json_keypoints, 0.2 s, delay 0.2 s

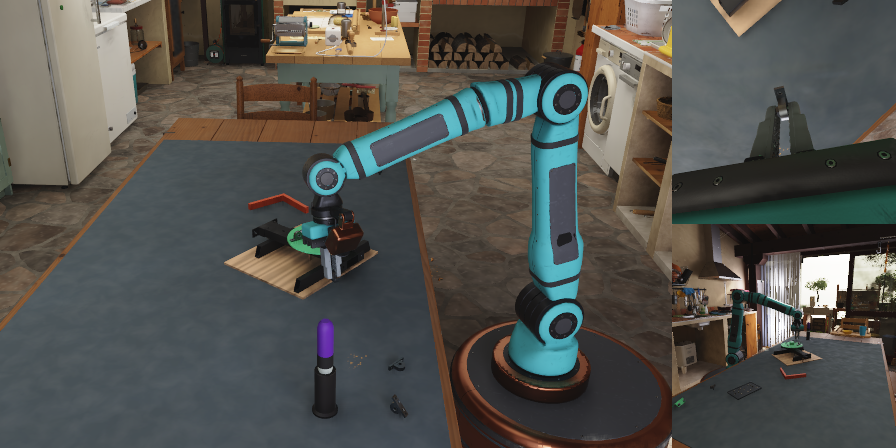R 620 226 98, -10 15 -98, -82 -57 0, 12. Base. Camera 526 1553 846, 6 -90 -43, -100 -7 1
{"arm": {"points": [632.3, 207.7, 215.9, 633.0, 234.6, 97.9, 606.8, 216.5, 97.9]}, "base": [0.0, 0.0, 0.000]}

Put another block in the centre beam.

{"arm": {"points": [650.7, 110.0, 242.7, 647.8, 134.8, 124.6, 626.2, 118.8, 124.8]}}
